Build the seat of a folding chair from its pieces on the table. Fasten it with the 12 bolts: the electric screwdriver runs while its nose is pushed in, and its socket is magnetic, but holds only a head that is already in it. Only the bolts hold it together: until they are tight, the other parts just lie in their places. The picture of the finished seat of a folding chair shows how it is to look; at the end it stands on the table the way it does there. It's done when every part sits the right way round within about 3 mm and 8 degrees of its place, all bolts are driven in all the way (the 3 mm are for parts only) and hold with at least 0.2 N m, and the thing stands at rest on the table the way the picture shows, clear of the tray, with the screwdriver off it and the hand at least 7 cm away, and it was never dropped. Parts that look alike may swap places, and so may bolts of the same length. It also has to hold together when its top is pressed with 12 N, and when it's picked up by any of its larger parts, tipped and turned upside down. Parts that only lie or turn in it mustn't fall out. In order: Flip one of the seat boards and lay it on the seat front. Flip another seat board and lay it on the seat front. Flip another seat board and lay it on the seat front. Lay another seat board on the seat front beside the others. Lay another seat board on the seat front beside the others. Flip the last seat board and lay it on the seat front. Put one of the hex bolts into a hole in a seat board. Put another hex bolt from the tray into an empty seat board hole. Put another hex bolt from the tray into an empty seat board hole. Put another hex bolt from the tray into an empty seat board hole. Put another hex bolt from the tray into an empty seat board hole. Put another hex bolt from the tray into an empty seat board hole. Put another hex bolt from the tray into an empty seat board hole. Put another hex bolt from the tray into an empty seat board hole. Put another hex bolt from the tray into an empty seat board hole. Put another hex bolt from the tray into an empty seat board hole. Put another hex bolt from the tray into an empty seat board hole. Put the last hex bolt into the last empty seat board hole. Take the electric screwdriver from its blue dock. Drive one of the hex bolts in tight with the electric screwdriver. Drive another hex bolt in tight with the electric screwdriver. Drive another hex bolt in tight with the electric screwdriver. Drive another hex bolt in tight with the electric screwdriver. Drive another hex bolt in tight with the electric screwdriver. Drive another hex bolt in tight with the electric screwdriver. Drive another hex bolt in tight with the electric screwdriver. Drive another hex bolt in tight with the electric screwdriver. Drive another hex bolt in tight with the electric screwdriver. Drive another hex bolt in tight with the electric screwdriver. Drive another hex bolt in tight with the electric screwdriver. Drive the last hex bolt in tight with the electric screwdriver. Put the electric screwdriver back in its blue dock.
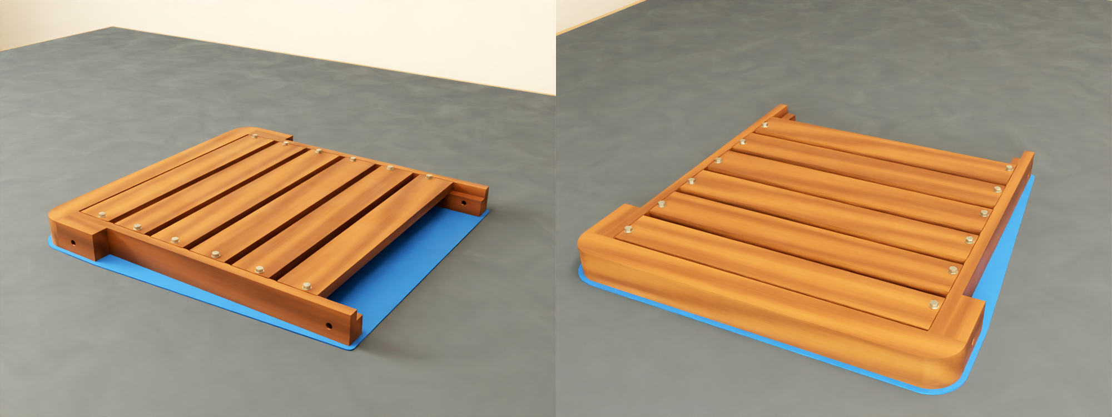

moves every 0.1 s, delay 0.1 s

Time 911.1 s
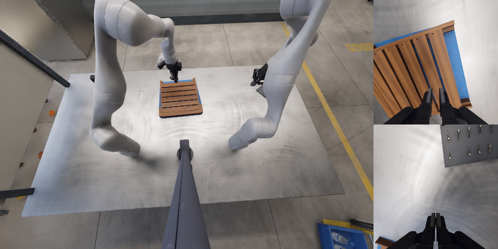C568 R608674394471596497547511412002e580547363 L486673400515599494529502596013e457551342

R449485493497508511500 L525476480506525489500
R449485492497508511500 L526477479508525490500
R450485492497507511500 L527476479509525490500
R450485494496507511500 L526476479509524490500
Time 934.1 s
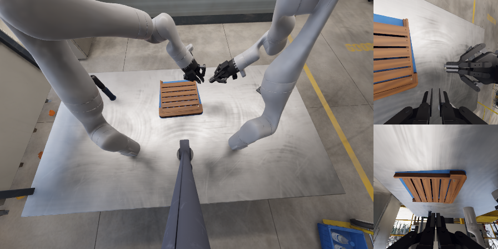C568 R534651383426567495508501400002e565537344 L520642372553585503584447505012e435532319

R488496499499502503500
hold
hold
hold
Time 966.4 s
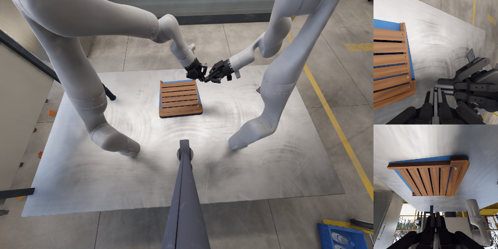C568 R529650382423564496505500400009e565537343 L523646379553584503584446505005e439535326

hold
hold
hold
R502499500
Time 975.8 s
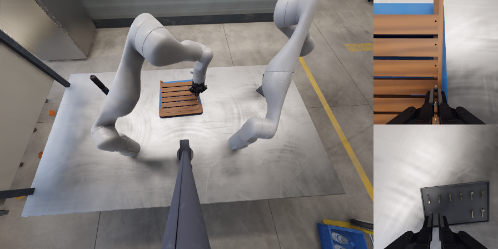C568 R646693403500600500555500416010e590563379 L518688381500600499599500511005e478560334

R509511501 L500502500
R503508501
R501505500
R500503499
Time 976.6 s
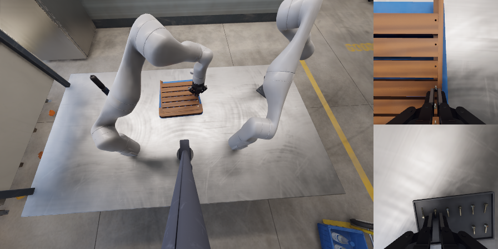C568 R651698404500600501554501416010e595567381 L518689382500600499599500511005e479561335

hold
hold
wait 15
R500498500
R499493500 L500502500
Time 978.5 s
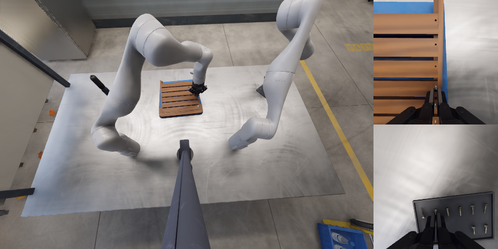C568 R651698404500600501554501416002e595567381 L518689382500600499599500511005e479561335

R499485500 L500503500
R499475500 L500504500
R495470499500497502500 L500502500500500500514
R486470498500490503500e493482485 L500501500500500500506
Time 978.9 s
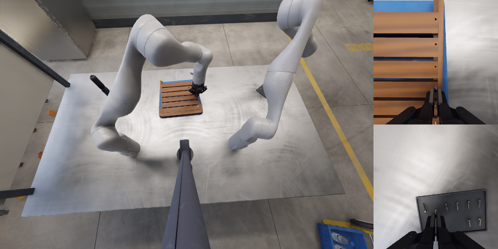C568 R650690404500600501555501416002e593561376 L518690382500600499599500511005e479562335

R476477495501484505500
R465484494502478507500
R459488493502475509500 L500498500
R456488492502473509500 L500493500
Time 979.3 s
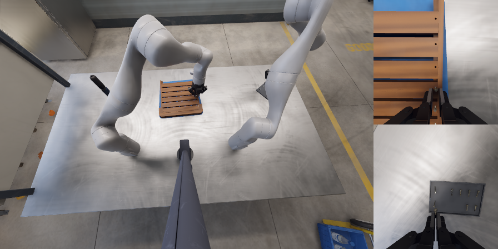C568 R638681401491600502574508434002e591552368 L518690382500600499599500511012e479562335

R457487492503473509500 L501484499500501498500
R456487492503473510500e498487483 L502472497501501494500e484480490
R456487492504473510500 L502462494501501490500
R456487492506474509500 L503453491501501485500
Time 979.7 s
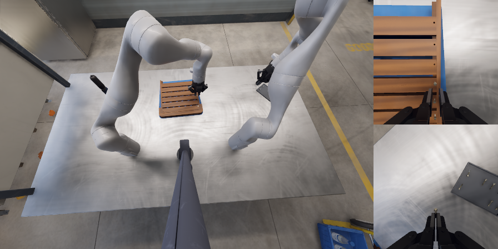C568 R619676398477597500593521469002e590546360 L519682381506600500599494510012e472554331

R457487492508475509500 L502449489501501482500
R456487493508474510500 L501446488501501480500
R456487493508474510500 L502446488501502480500
R456487492508475510500 L501448489502502480500
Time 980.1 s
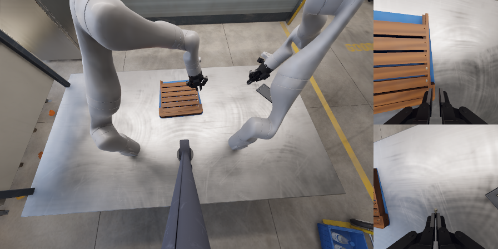C568 R601670394465594499593535509002e591541352 L520660376532595502595468508012e449538325

R457487492510476510500 L502455490501502482500
R456487493511477510500 L501467493501501487500
R455488492512477510500e498493488 L500480495500500492500
R456488492513477510500 L500491498
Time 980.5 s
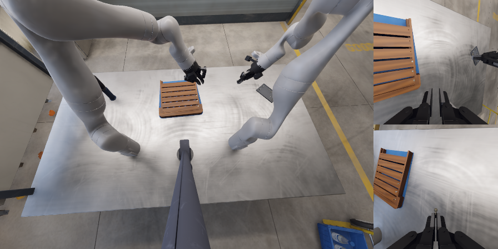C568 R582665391453588498578542546002e591537346 L520643372552586503585448505012e435532319

R456488492514477510500
R456487493514477510500 L501500500
R456487493514478510500
R457488493516479510500 L500500500
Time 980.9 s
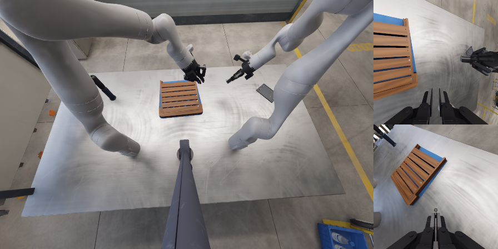C568 R565660388443582498554539574002e591536342 L520642372553585503584447505012e435532319

R457488492517480511500
R457487492517480511500
R458487491517481510500 L500500500
R460488492517482510500
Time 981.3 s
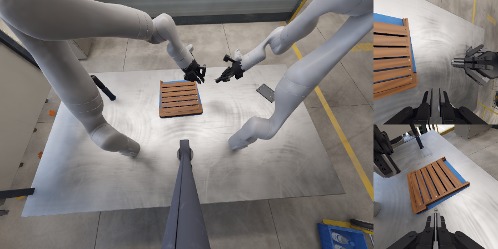C568 R544654384431573497518521596002e591534339 L520642372553585503584447505012e435532319

R464490493516484509500
R473492495512488507500
R483494497507492505500
R493497499
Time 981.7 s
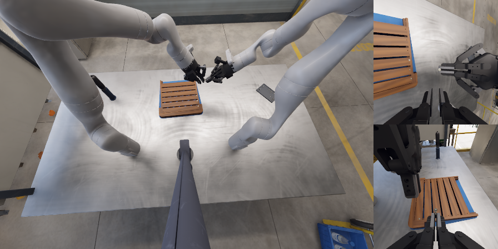C568 R531651381425565496496502600002e591535339 L520642372553585503584447505012e435532319

hold
R500500500500500500500
hold
hold
hold
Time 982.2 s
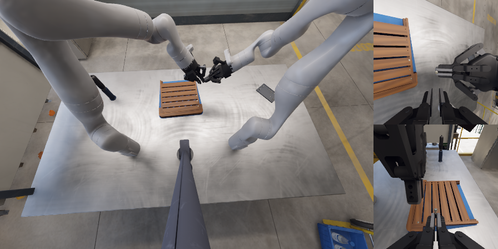C568 R530650381424565495494501600002e591535340 L520642372553585503584447505012e435532319

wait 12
L501502505
L503504512
L504507517
L505509517
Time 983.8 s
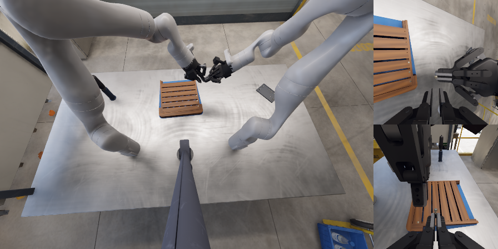C568 R530650381424565495494501600002e591535340 L521643376553585503584447505012e437534323

L505508512
L503506505
L502503501
hold
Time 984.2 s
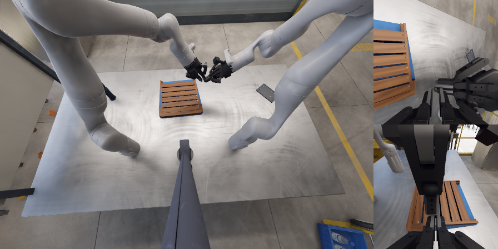C568 R530650381424565495494501600002e591535340 L523646379553585503584447505012e439536326

hold
hold
L500499500500500500497
hold
hold
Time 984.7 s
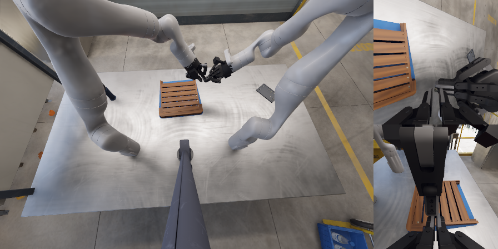C568 R530650381424565495494501600002e591535340 L523646379553585503584447505012e439536326

hold
L500500500500500500492
hold
hold
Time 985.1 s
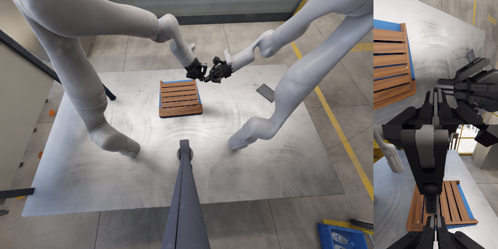C568 R530650381424565495494501600002e591535340 L523646379553585503584447505005e439536326

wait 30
R500500500500500500514
R500500500500500500504
hold
hold
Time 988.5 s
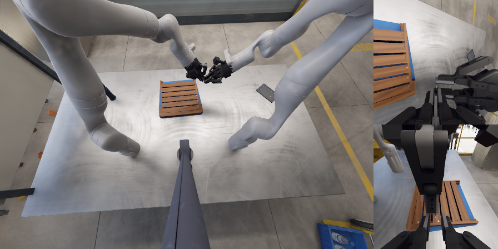C568 R530650381424565495494501600014e591535340 L523646379553585503584447505005e439536326

hold
hold
R503499501
R510496501
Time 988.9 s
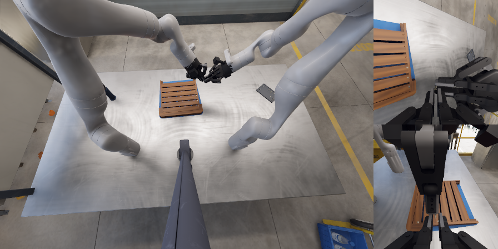C568 R530650381424565495494501600010e591535340 L523646379553585503584447505005e439536326

R520495502498503499500 L500503501500500501500
R530497503494507497500 L499509504500500504500
R535502505489511494500 L497520507499500509500
R537509508485515492500e497500501 L496531511498499514500
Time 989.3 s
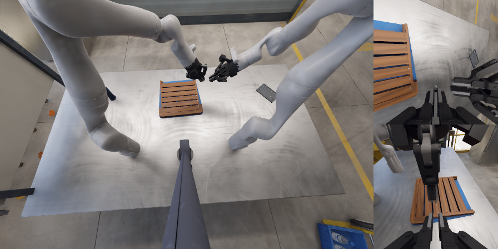C568 R542649383427568497504509600010e593534337 L522650381548588502588452506005e443537328

R535512508483517491500 L496540514498498518500
R535514508482518490500 L494545517499498521500
R536514507482519490500 L493546517499499522500
R536515506483520490500 L494545516499499521500
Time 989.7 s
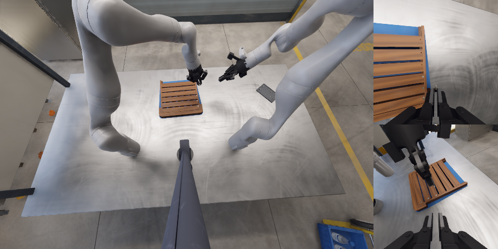C568 R557654386435576497533531589010e592535339 L520668388522598500597479509005e462549335

R535515507485520490500 L494541513499499518500
R535514507486521490500 L495536510500499514500
R536514506486522490500 L496528507500499509500e525524505
R536514507487522490500 L499518503
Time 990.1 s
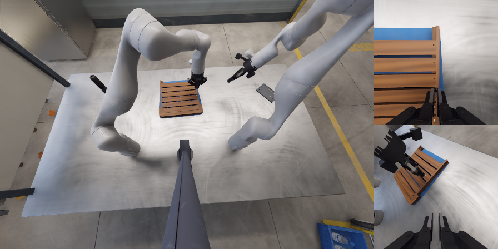C568 R572660389446584498563542566010e591536342 L518683392501600499599499510005e477562339

R535515508487522490500 L499509502
R536515507487522491500
R537516506488523491500
R537515506490523490500
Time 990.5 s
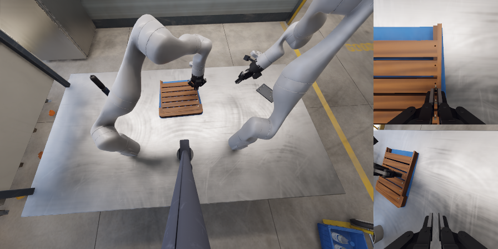C568 R588667392456590498585542532010e591539348 L517686392500600499599500510005e478564340

R535515507491523490500
R535514507492524490500
R536514508492525491500e493509516
R536513508493525491500
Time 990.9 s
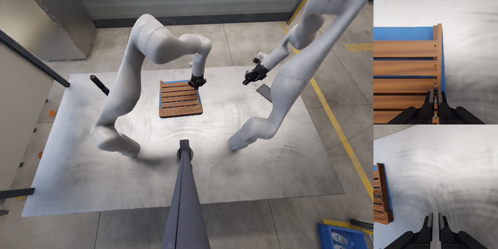C568 R603673395468595499595532494010e590542354 L517685392500600499599500510005e478564340

R537513507493525490500
R536513506494525490500
R536514506495525491500
R537514507497525491500
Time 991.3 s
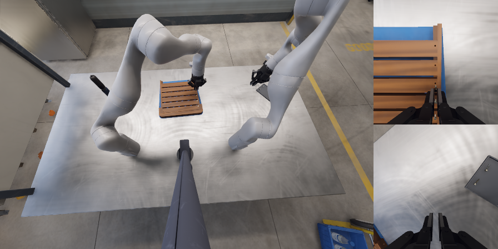C568 R617678398480598500590519461010e588546360 L517685392500600499599500510005e478564340

R536514508498525491500
R537514508498526491500
R534515506498524491500
R530515506498521492500e494520522
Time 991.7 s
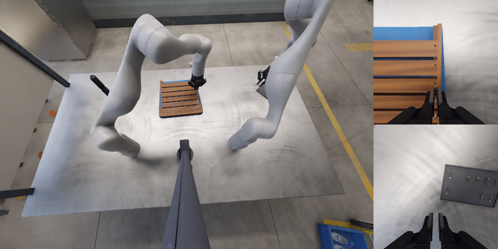C568 R634685401494600501568505427010e587554370 L517685392500600499599500510005e478564340

R521514505499515494500
R512513502499509497500
R505508501
hold
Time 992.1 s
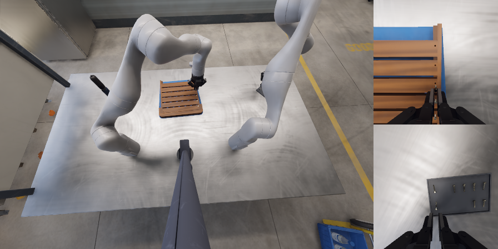C568 R640690402499600500556501417010e587559376 L517685392500600499599500510005e478564340

hold
hold
R500500501
hold
hold
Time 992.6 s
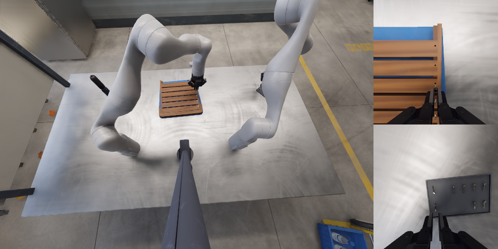C568 R640690403499600500556501417010e587559376 L517685392500600499599500510005e478564340

hold
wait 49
R502504501502500501503 L500502500
R506510504506500504503 L500504499
R509514504508499505503 L499507499
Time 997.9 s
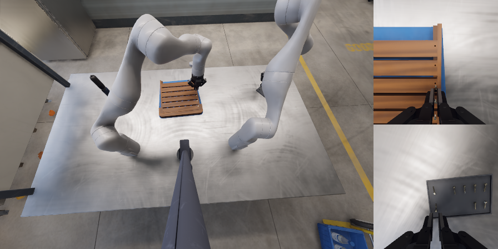C568 R641691403498600502556503417012e591559375 L517686393500600499599500510005e478564340

R508515503507499504495 L499507499
R503512502504500503500 L500506500
R502508501 L500504500
R502504500501500500500 L500503500
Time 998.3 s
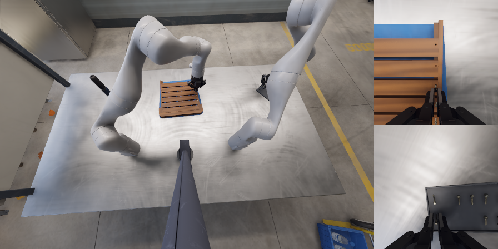C568 R643697404492599510556512418007e599561375 L517689392500600499599500510005e479565341

R502502498
R501501497499500499500 L500500500
R500500498496500497500
R500501500493500496500
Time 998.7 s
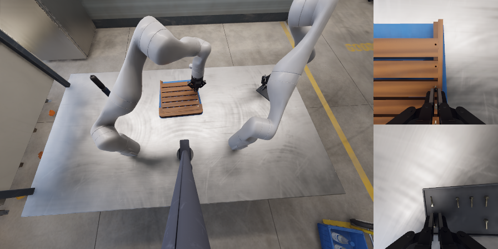C568 R644698403493599509556511418007e598562376 L517689392500600499599500510005e479565341

R500501501493500496500
R501501501495500496500
hold
hold
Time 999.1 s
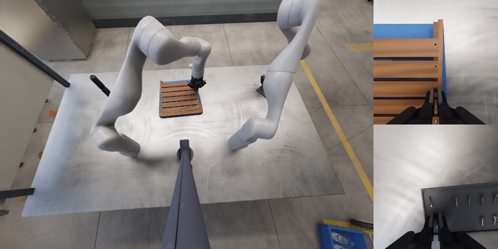C568 R644698404499600501557501418007e592565380 L517689392500600499599500510005e479565341

hold
R500500500500500500493
hold
hold
hold
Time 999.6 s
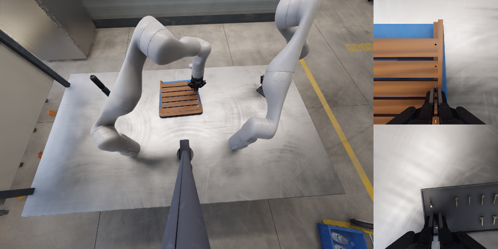C568 R644698404499600501556501417002e592565380 L517689392500600499599500510005e479565341

hold
hold
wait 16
R500497500
R500493500 L500502500
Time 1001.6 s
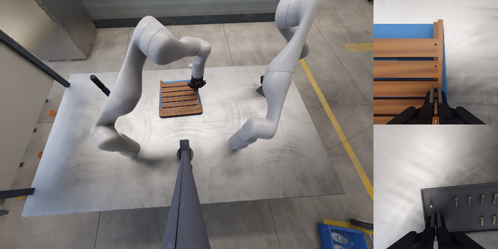C568 R644698404499600501556501417002e592564380 L517689392500600499599500510005e479565341

R500485500 L500503500
R499477500 L500504500
R495471499499500501500 L500503500500500500514
R486472498499502504500 L499502500500500500506
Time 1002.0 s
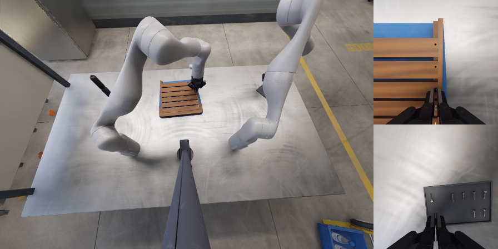C568 R644689403499600501556501417002e589559375 L517690392500600499599500510005e479566341

R473477495498503506500e487487489
R460482492498505508500 L500500500
R452485491498506510500 L501498500
R450485490497507511500 L500494499
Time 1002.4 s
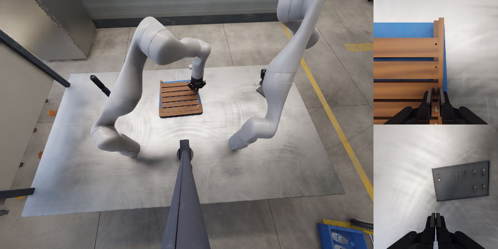C568 R628680401488599499550506414002e584553369 L517690392500600499599500510012e479566341

R449485491497507512500e487489488 L500487498500500499500
R449485491497506512500 L500477495500500496500
R449485491498506512500 L501468491501501493500
R449485491498507511500 L502460486501501489500
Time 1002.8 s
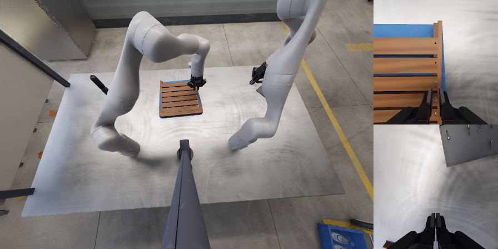C568 R607674397471596498540510409002e579548363 L517681390506600500599494510012e474559338

R449485491497507511500 L503457482501501485500
R449485490497506511500 L502454480501501483500
R449485490497506511500e490491486 L504454478501501483500
R450484491496506511500 L505454479501501483500
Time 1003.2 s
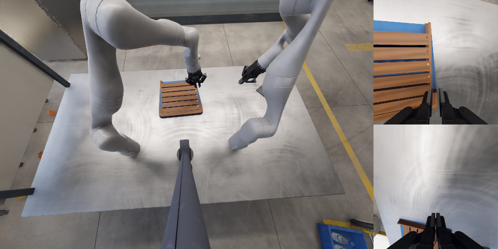C568 R585667393457590498529511405002e574543356 L519663382528596501596472508012e455543330

R450484491495505512500 L504456480501501483500
R449485491495505512500 L504459481501501484500
R449486491495506511500 L504466483501501487500
R450485490496506511500 L502476488501501491500
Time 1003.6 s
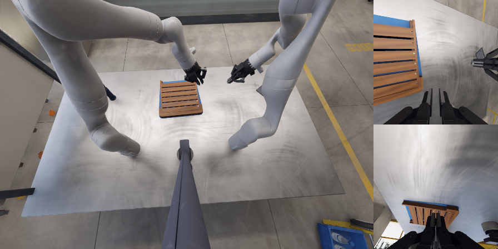C568 R563661389442582495519508402002e571540351 L520645374549587503587451506012e438534321

R452485490496505511500 L501486494500501494500
R450484490495505511500e491496490 L500494498
R451484491495505511500
R454485490496505510500
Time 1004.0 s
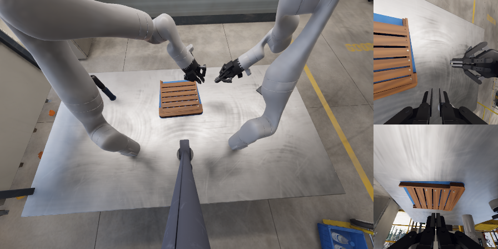C568 R542654385430571495511503401002e567538346 L521642372554584503584446505012e435532319

R461488492496505509500
R472492494497504506500
R485496498499502504500
R494498500
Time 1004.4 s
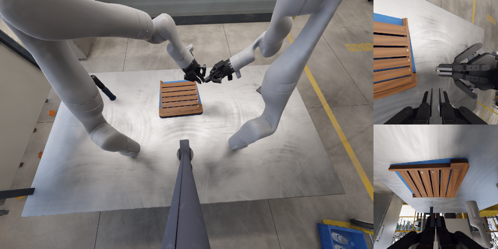C568 R529650382423564496506500400002e566537343 L521642372554584503584446505012e435532319

hold
R501500500
hold
hold
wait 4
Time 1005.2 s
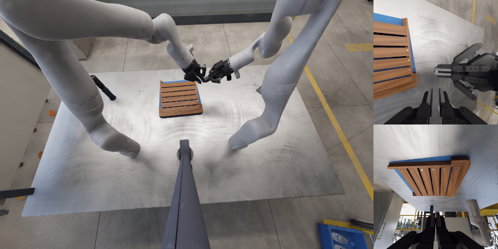C568 R529650382423564496506500400002e566537343 L521642372554584503584446505012e435532319

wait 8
L501501506
L502504512
L504507517
L506509516
L505507512
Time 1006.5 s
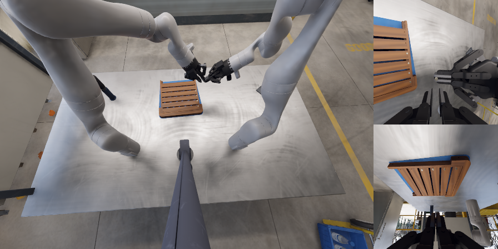C568 R529650382423564496506500400002e566537343 L522644377553584503584446505012e438535324

L503506505
L502503501
hold
hold
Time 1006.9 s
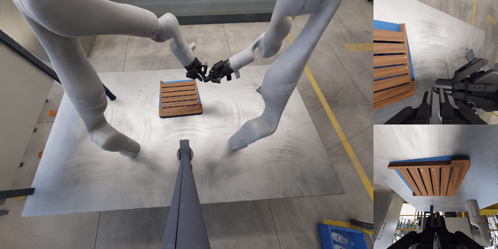C568 R529650382423564496506500400002e566537343 L523646379553584503584447505012e439536326

hold
L500499500500500500497
hold
hold
hold
